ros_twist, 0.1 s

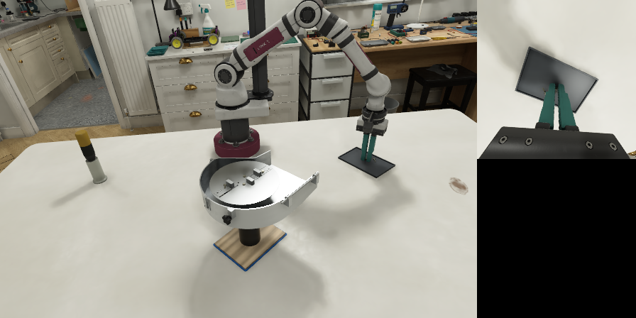R 152 423 17, 0 0 -100, -59 -81 1, 6. Camera 993 50 613, -83 -4 -56, 1 100 -9

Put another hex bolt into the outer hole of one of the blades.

twist: {linear: {x: -0.002, y: -0.001, z: -0.008}, angular: {x: 0.04, y: 0.00, z: 0.01}}
gripper: {position: 0.020}
